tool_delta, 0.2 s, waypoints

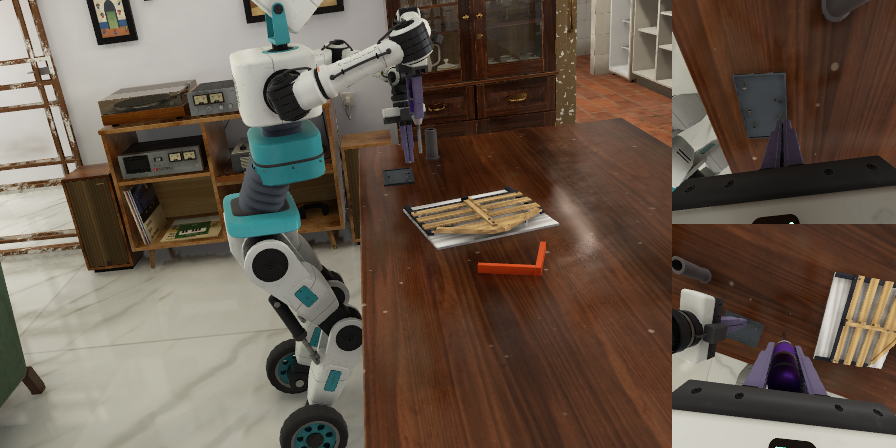R 178 427 1842, 0 100 -1, 21 -1 -98, 35. L 157 603 1975, 1 97 -23, 100 1 7, 2. Base. Camera 663, -5 37 93, 99 13 0

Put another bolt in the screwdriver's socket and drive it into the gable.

R500500499500500500465 L450509501495472486498 B500500500
